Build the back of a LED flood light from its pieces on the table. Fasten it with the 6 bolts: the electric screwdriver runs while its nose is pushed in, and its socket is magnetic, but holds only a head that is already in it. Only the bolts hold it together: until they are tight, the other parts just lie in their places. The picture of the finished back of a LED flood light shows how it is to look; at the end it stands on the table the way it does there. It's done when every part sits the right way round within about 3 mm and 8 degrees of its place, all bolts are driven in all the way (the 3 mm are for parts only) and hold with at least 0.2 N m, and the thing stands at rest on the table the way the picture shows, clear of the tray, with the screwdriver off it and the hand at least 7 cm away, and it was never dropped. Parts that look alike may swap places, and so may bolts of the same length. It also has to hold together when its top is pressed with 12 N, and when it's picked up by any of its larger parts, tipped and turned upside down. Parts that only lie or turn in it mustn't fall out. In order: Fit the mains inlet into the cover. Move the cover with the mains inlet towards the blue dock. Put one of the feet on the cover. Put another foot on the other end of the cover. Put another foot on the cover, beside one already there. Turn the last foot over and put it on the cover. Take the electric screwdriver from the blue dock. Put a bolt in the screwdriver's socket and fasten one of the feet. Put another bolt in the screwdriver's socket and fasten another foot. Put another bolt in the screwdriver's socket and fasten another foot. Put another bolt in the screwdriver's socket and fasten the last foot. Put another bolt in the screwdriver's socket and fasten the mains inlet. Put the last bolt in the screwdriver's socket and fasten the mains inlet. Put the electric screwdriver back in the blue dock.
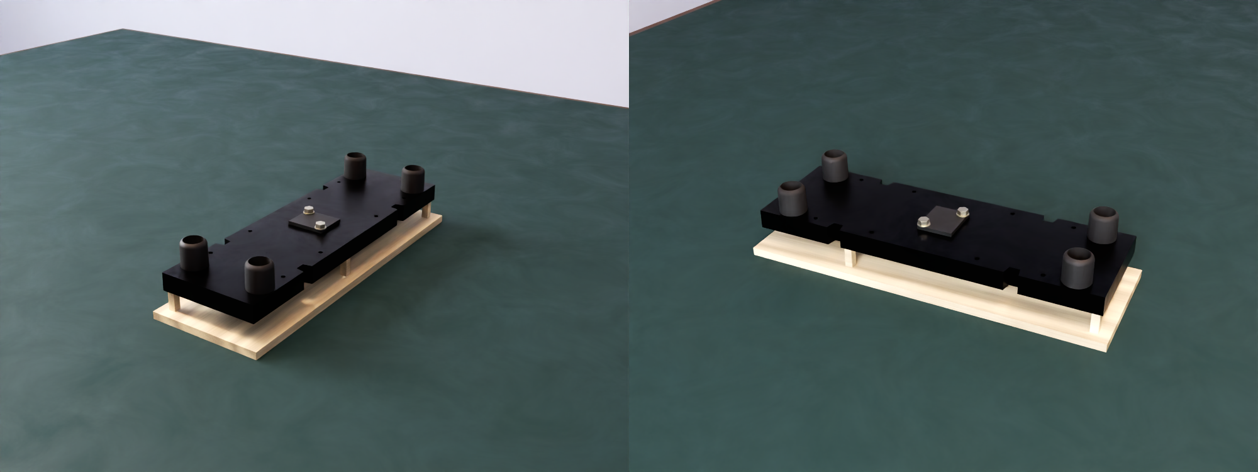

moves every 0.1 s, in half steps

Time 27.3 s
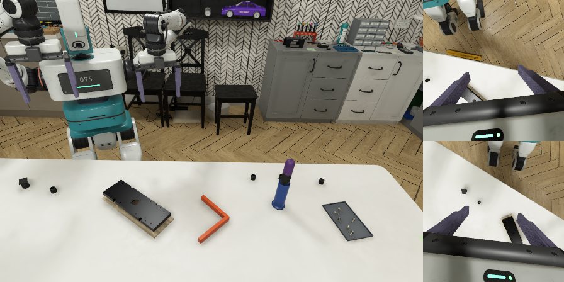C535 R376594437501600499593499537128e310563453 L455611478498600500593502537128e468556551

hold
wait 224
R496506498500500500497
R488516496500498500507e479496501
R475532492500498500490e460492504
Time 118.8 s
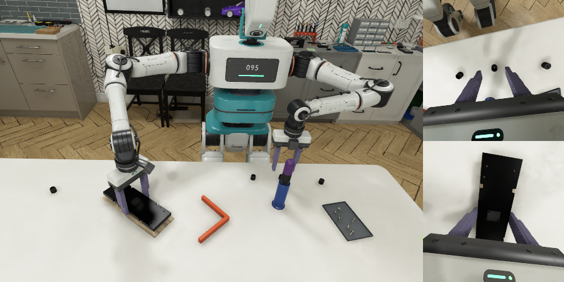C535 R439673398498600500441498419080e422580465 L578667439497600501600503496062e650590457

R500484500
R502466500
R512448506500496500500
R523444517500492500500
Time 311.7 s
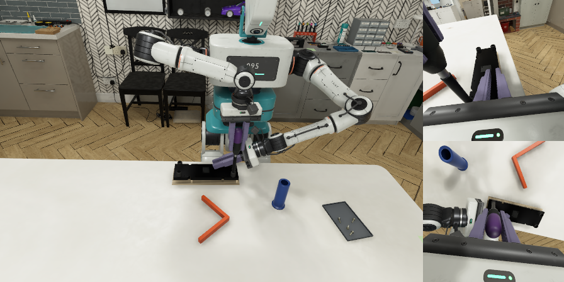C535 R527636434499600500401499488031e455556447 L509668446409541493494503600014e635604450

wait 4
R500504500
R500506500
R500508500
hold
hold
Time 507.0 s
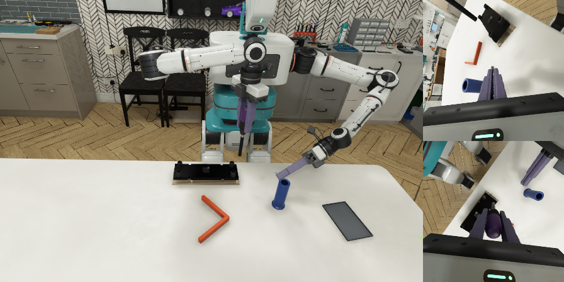C535 R533616436500600499560499420031e459567441 L568663425416548474514565575003e672592484

R542488493500412500500 L450496548549468546500
R540488493500418500500 L457496545547474542500
R536490493500426498500e536498493 L459496541543478539500
R532496493500434498500e528482499 L457494539543480539500
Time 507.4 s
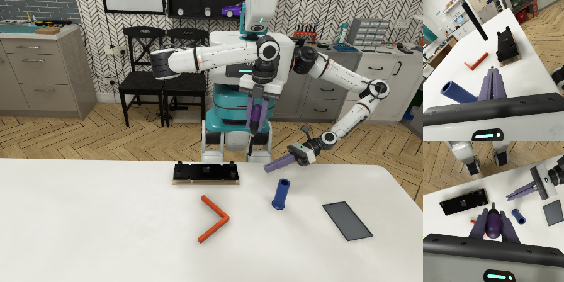C535 R541615434500600499592499461031e468565440 L559663434410533471485539591003e672604491

R528510495498440500500e524486501 L459494541543484539500
R520524497498454500500 L467496537541488535500
R510530498500476500500 L477498527531490527500
R502524500 L485498516517494517500
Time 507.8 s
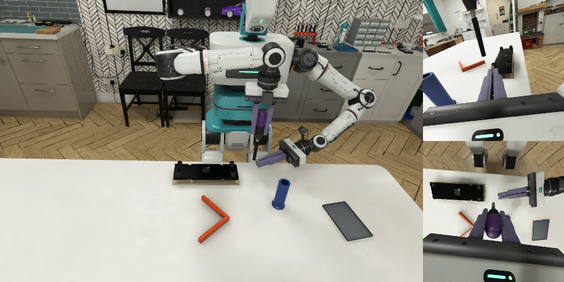C535 R546620433501600499600499494031e471565439 L551662442407518468469503595003e669618501

hold
L498500502502500502500
hold
hold
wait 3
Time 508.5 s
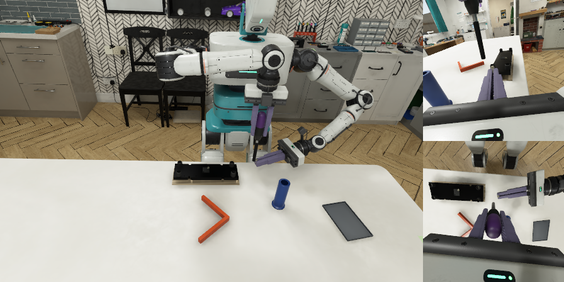C535 R546621434501600499600499494031e471566439 L551661442407516469468501595003e669620502

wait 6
R504500504
R508502512
R513504522
R519506529
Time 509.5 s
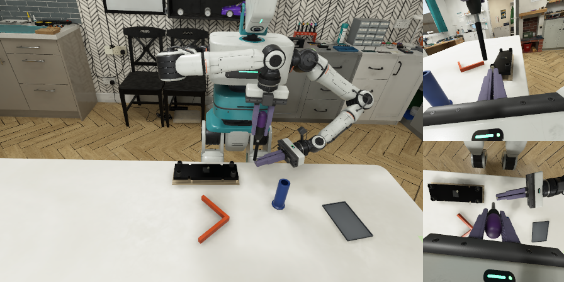C535 R547621436501600499600499494031e473566439 L551661442407516469468501595003e669620502

R519506529
R513508520
R508506512
R502504504
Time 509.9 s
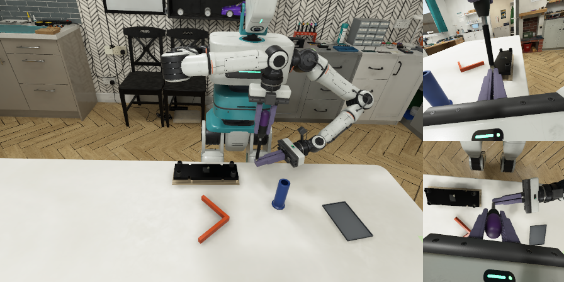C535 R551623441501600499600499494031e476566438 L551661442407516469468501595003e669620502

hold
R498502500
R498504500
R500506500
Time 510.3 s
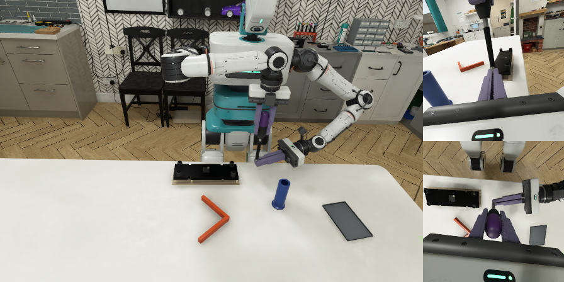C535 R550624441501600499600499494031e475567438 L551661442407516469468501595003e669620502

R500504500500516500500
R500502500500546500500
R500502500500572500500
R500500500500584500500e498482504
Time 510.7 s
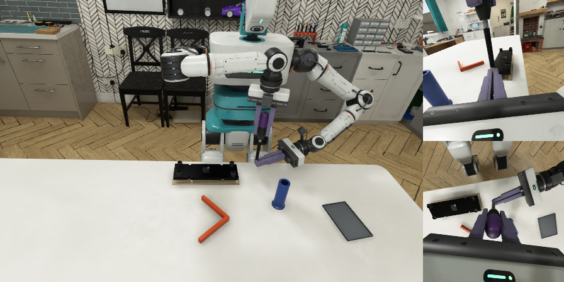C535 R550625441501600498593499464031e475566438 L551662442407517468468501595003e669620502

R502500500500588500500
R502500500500590500500
R500502498500590500500
R500500498500590498500
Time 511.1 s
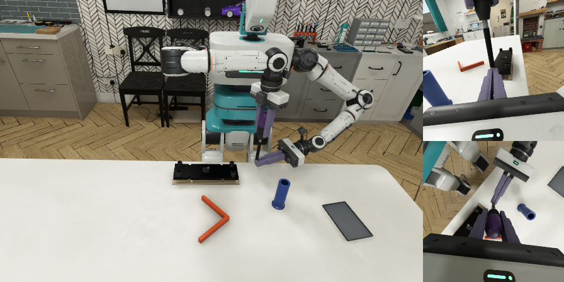C535 R550625441500600498550498413031e475562439 L551662442407517469468501595003e669620502

R500500500500570500500
R502500500500534500500 L500498500
hold
hold
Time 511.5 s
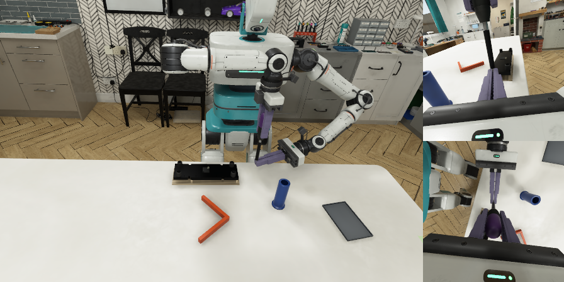C535 R549625441499600498520498402031e475561440 L551661442406516469468501595002e669620502

hold
hold
R500498502500492498500
R500498502500482498500
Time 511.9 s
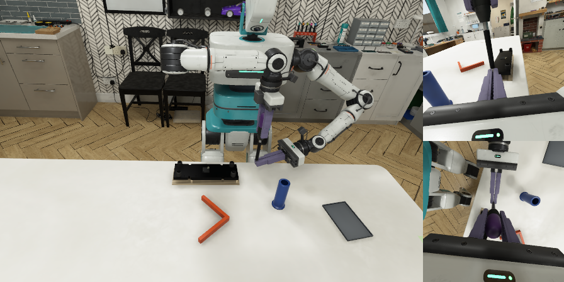C535 R549625441500600498524498403031e475561440 L551661442406516469468501595003e669620502

R502498502502476500500
R502498502502472500500
R502500502500470498500e500500500
R500500502500468498500
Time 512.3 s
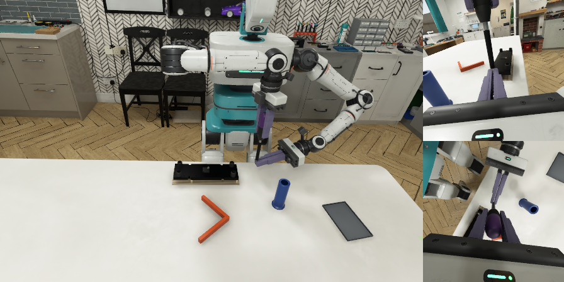C535 R550625441500600498544498410031e475562439 L551662442407516469468501595003e669620502

R500500502502466500500
R500500500502468500500
R500500500502488498500
R498500500502508498500
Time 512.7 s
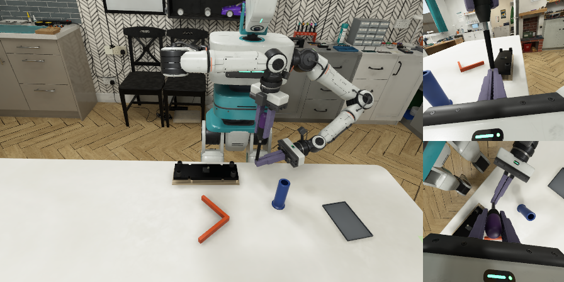C535 R549625441500600498557498418031e475563439 L551662442407517469468501595002e669620502

R500500502500512500500
hold
hold
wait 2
R500500500502504500500
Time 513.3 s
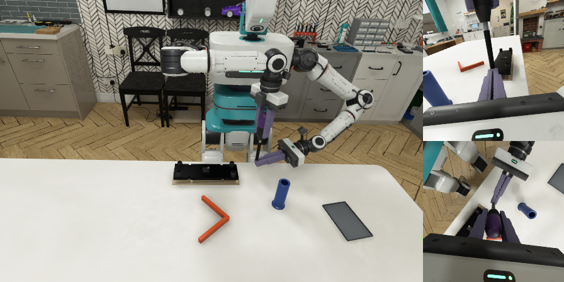C535 R549625441500600498554498416031e475562439 L551662442407517469468501595002e668620502

R500500500502514500500
R500500500502522500500
R500500500500526500500
R500500502500528500500
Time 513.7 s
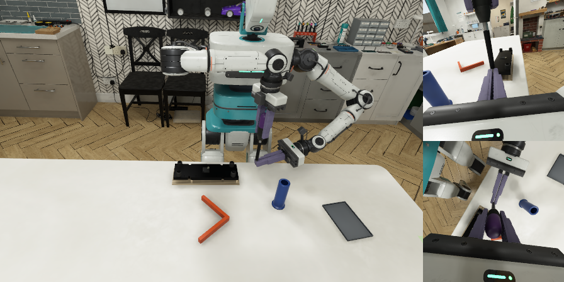C535 R549625441500600498544499410031e475562439 L551662442406517469468501595003e668620502

R500500502500530500500
R500502500502532500500
R500502500502534498500
R500500500500524498500
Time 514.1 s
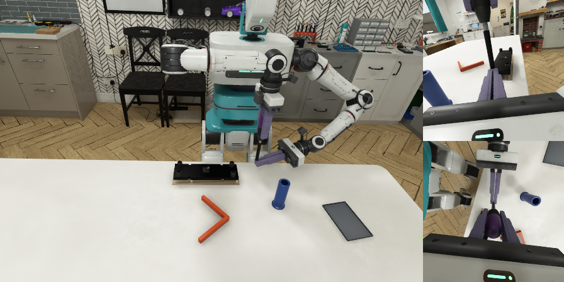C535 R549626441500600498518498402031e474561440 L551662442407517469468501595002e668620502

R500500502500502500500
R500500502502488500500
hold
hold
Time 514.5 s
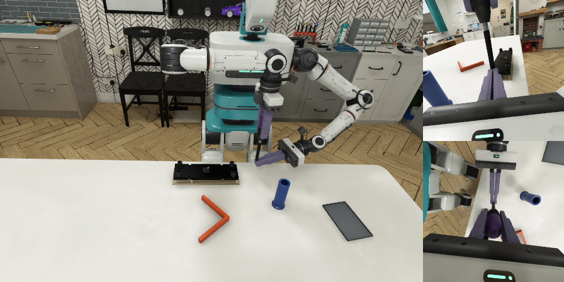C535 R549625441500600498520498402031e474561440 L551662442407517469468501595002e669620502

hold
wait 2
R502500502500492500500
R502500502500482500500
R502500502502476500500
